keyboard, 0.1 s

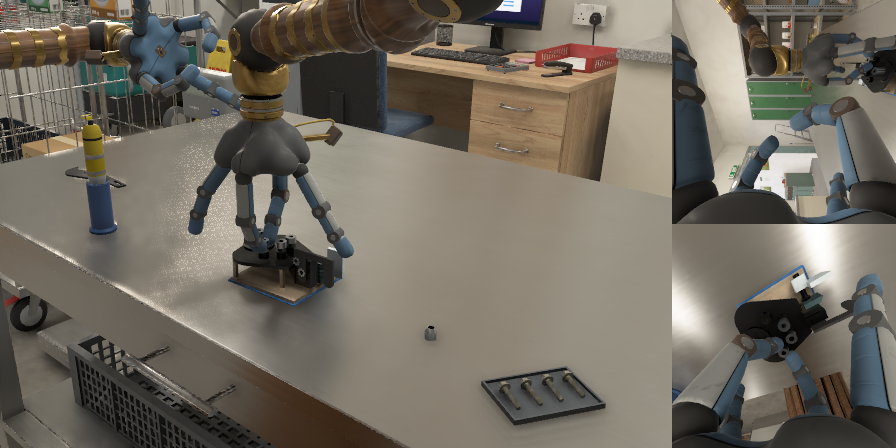R -101 414 970, -1 100 -1, -36 -1 -93, 11, tips 0 -15 179, 127 0 173, 0 16 179, -115 0 177. L -210 188 1168, 77 0 -64, -45 71 -54, 29, tips 0 24 163, 143 0 160, 0 -24 163, -140 0 163. Base. Camera 488, 0 37 93, 100 -1 0

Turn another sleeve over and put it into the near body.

R> x11
